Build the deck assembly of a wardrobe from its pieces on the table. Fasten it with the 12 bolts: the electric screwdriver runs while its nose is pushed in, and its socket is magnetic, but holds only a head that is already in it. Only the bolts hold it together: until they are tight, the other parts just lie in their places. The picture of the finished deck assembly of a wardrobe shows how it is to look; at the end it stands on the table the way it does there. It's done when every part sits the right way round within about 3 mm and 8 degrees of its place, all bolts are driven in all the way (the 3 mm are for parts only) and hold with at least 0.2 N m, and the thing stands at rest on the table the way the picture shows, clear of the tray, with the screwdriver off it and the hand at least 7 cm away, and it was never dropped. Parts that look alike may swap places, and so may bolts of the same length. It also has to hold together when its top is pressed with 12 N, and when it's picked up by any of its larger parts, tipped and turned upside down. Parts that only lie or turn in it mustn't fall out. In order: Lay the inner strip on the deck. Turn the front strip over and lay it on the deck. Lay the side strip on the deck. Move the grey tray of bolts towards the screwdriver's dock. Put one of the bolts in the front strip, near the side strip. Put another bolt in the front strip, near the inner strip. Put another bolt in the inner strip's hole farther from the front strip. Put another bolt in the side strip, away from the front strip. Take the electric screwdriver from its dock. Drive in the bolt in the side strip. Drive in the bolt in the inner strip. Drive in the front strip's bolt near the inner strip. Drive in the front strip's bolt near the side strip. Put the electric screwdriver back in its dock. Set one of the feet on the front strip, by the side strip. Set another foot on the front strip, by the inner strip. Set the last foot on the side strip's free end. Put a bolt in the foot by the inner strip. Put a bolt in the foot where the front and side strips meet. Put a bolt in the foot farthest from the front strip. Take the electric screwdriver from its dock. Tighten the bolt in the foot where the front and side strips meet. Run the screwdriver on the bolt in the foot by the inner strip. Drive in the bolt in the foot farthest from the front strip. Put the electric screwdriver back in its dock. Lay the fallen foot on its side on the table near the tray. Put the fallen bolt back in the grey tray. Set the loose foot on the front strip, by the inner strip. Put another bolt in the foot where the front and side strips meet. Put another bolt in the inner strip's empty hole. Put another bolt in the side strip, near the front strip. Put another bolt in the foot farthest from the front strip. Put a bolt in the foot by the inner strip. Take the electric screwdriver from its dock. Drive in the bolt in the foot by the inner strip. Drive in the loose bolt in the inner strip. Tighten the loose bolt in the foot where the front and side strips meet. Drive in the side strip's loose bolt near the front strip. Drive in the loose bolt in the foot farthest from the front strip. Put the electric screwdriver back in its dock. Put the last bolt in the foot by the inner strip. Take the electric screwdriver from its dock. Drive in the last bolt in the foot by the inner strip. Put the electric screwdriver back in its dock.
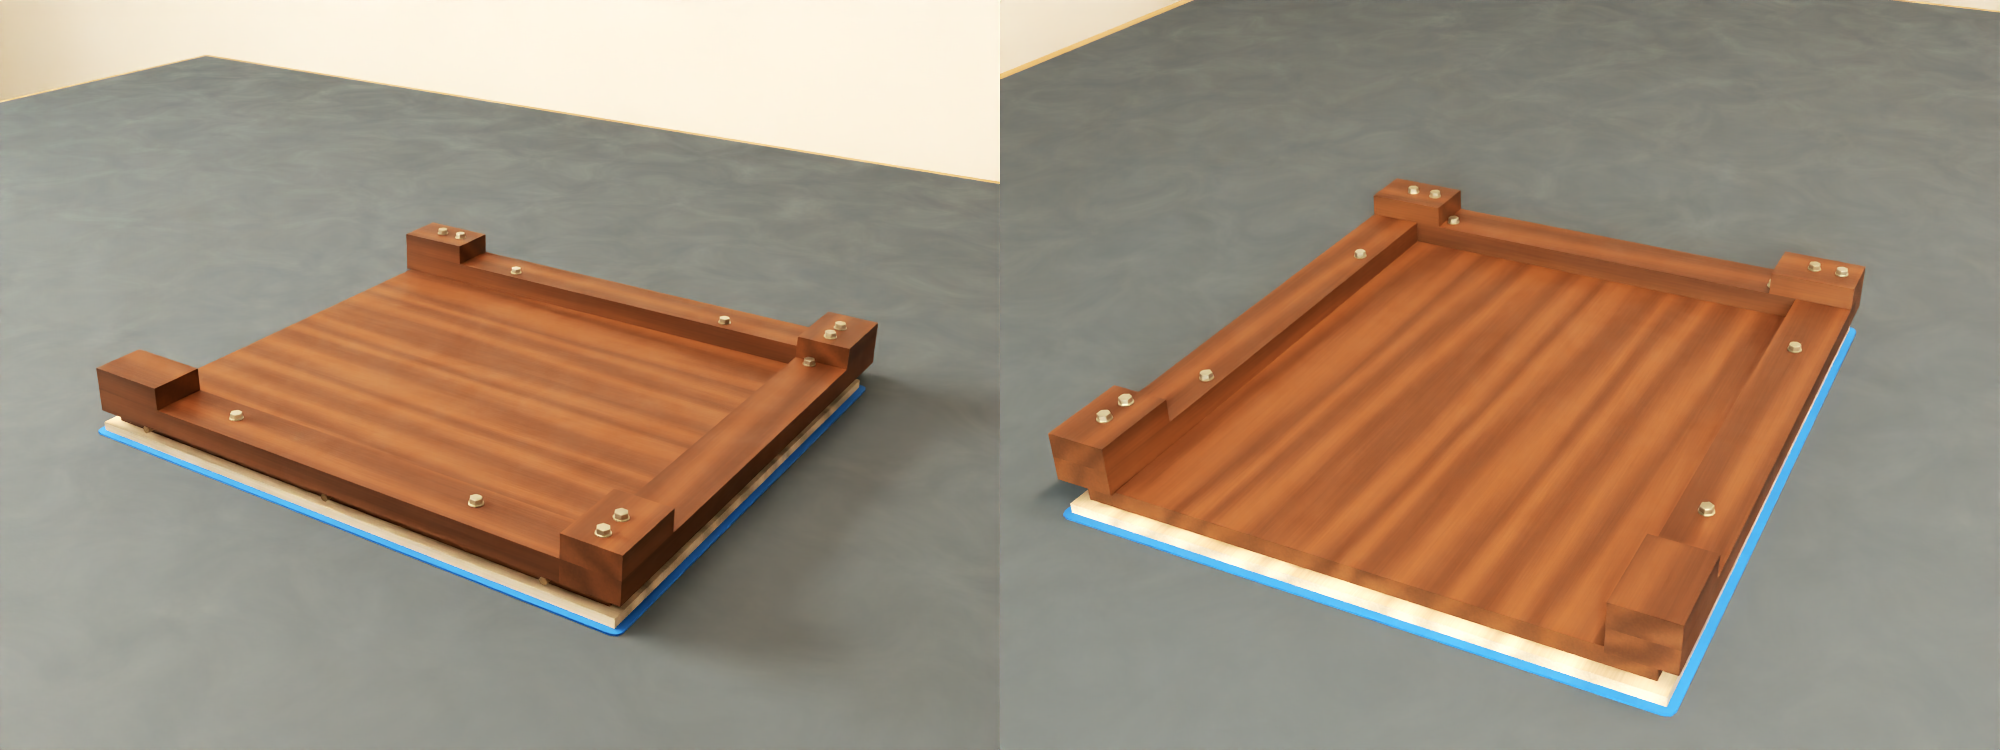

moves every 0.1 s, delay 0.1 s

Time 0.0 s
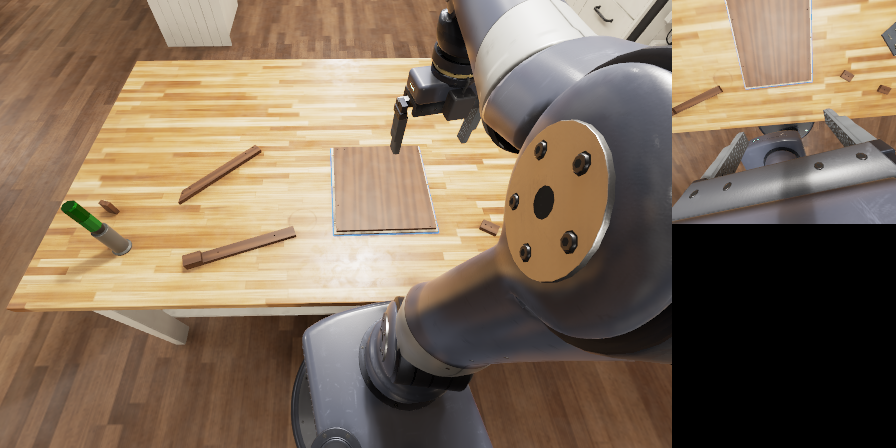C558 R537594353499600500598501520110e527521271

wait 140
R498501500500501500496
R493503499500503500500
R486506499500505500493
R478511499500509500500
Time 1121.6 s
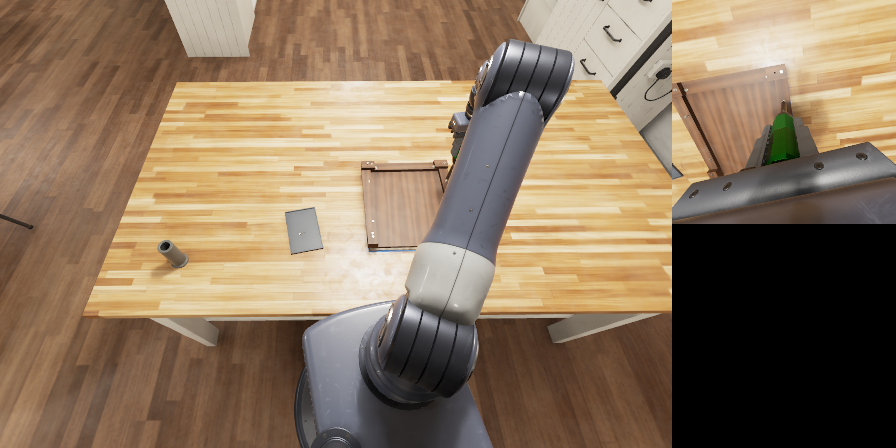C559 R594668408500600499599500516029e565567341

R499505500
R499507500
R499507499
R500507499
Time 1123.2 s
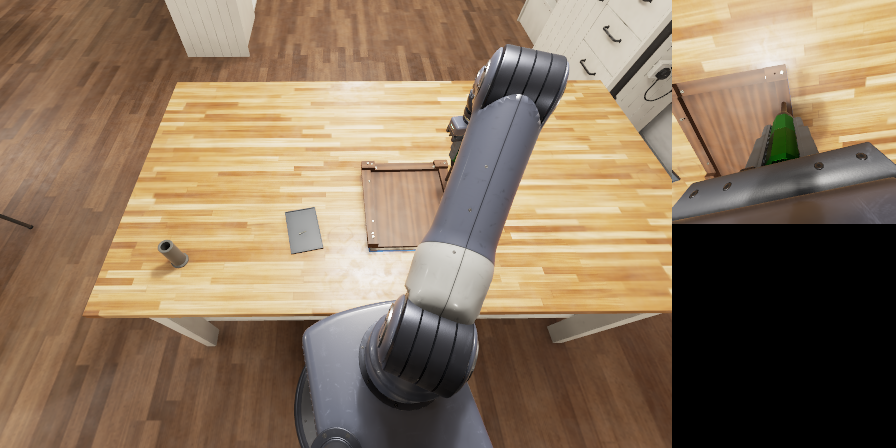C559 R594672409500600499599500516029e566569342

R500506499
hold
hold
hold
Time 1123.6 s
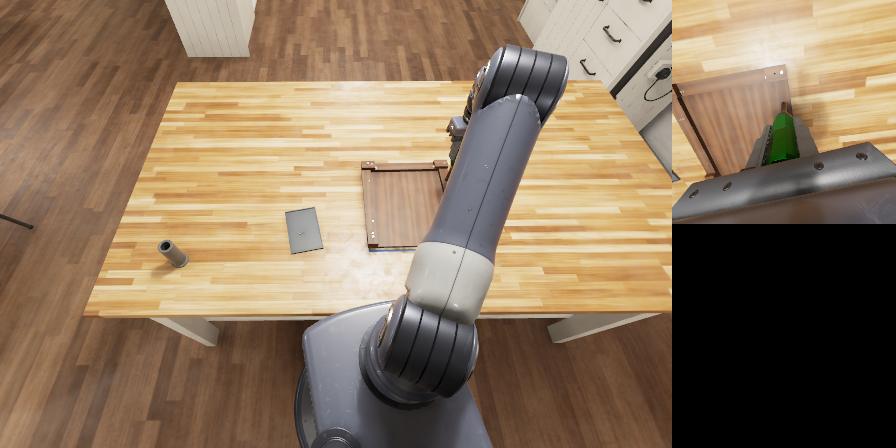C559 R594672409500600499599500516029e566569342

hold
hold
hold
R500506499
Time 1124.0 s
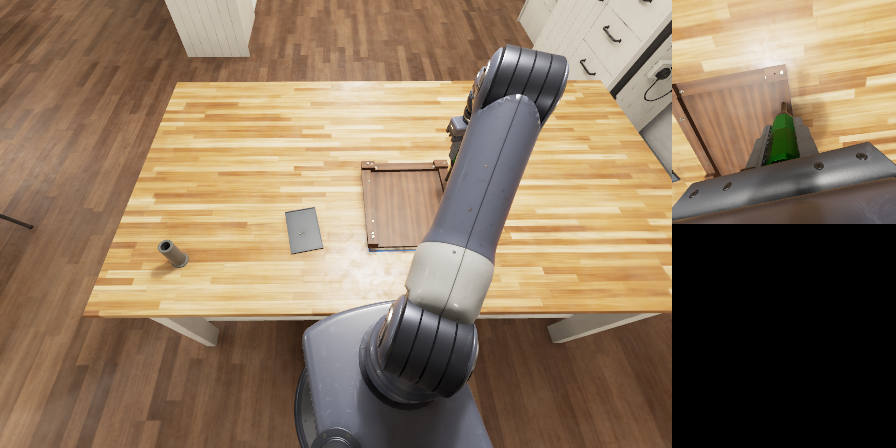C559 R594672409500600499599500516029e566569342

hold
hold
hold
hold
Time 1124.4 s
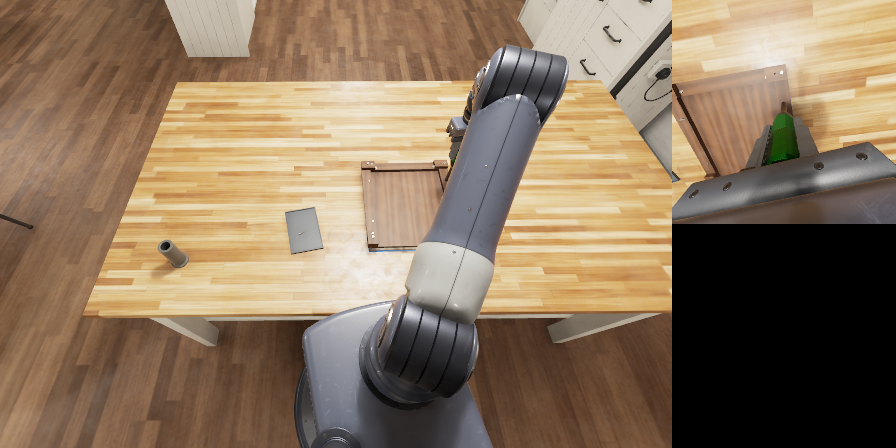C559 R594672409500600499599500516029e566569342

hold
R500506499
hold
hold
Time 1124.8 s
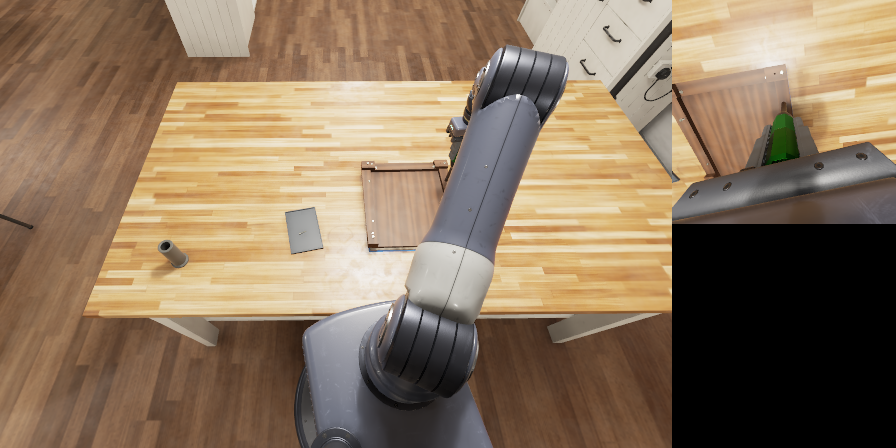C559 R594672409500600499599500516029e566569342

hold
hold
R500506499
hold
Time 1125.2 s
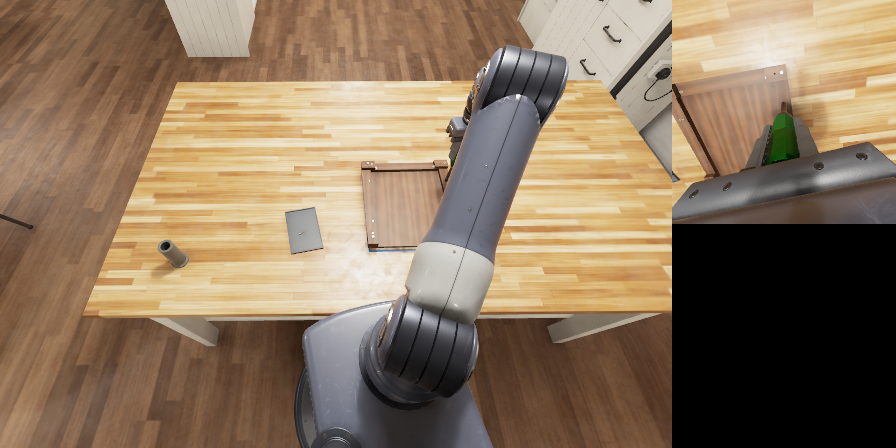C559 R594672409500600499599500516029e566570343

hold
hold
hold
hold
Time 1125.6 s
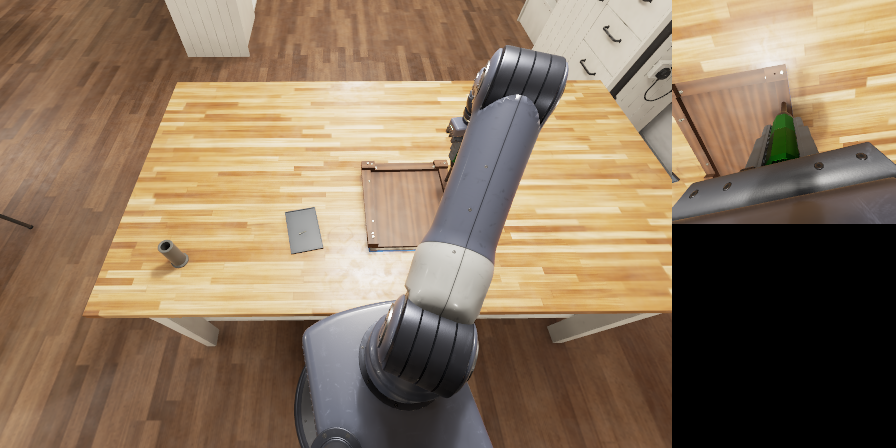C559 R594672409500600499599500516029e566570343

R500506499
hold
hold
hold
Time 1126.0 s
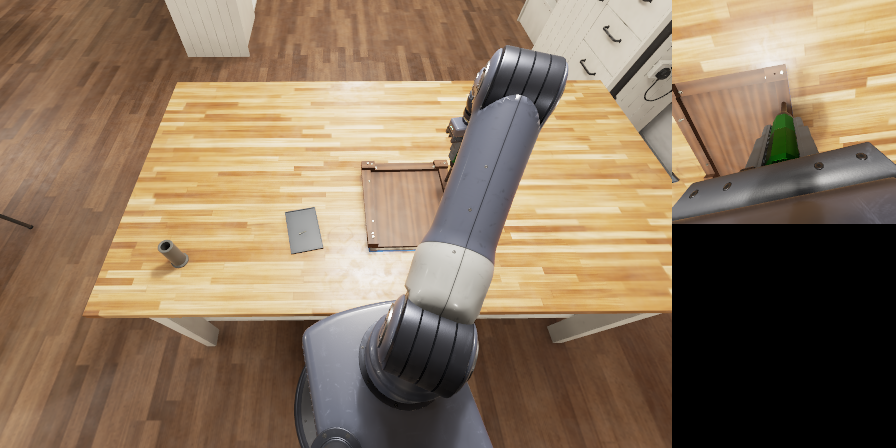C559 R594673409500600499599500516029e566570343

hold
hold
R500506499
hold
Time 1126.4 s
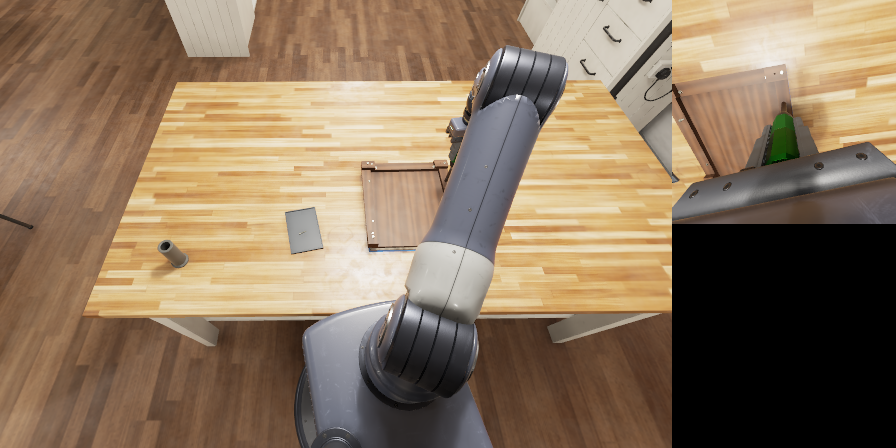C559 R594673409500600499599500516029e566570343

hold
hold
hold
hold
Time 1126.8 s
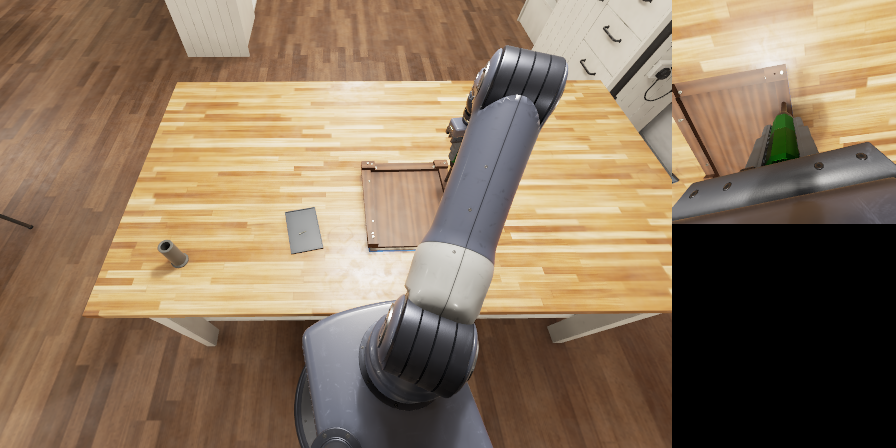C559 R594673409500600499599500516029e566570343

R500506499
hold
hold
hold
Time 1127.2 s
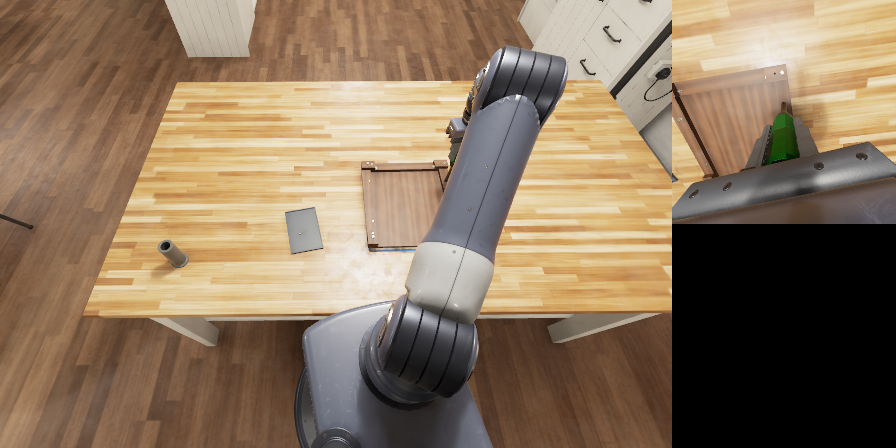C559 R594673409500600499599500516029e566570343

R500506499500501499500
hold
hold
hold
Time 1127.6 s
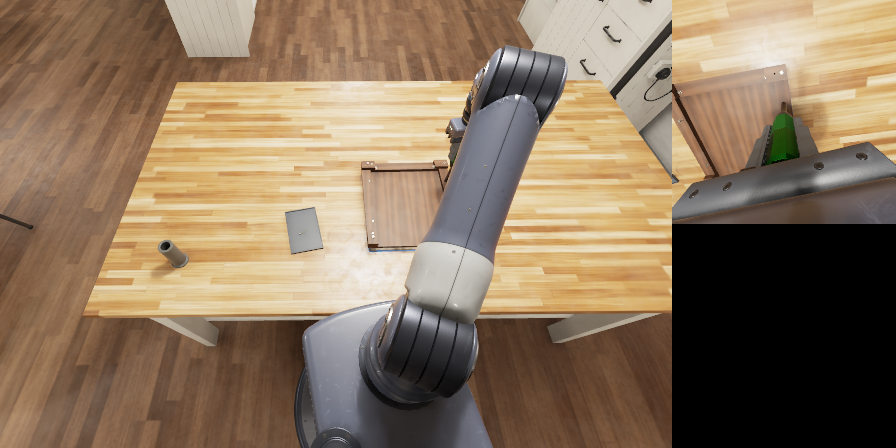C559 R594673409500600499599500515029e566570343

hold
hold
hold
hold
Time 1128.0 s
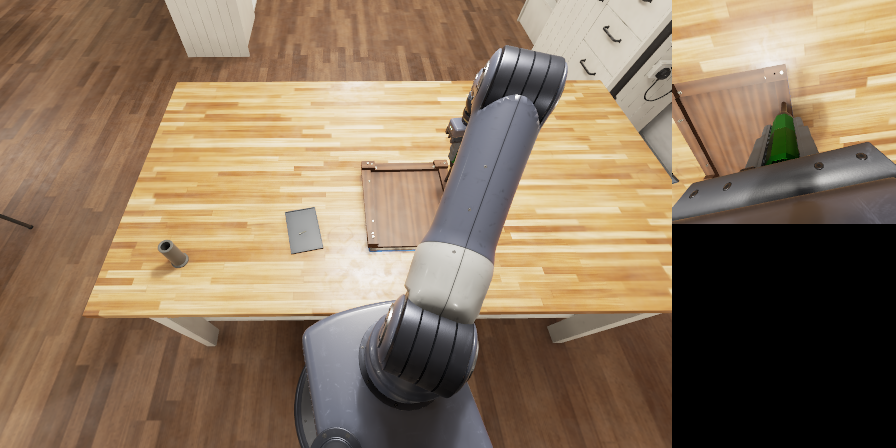C559 R594673409500600499599500515029e566570343

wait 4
R500505499
R500504499
R500501499
R500497499
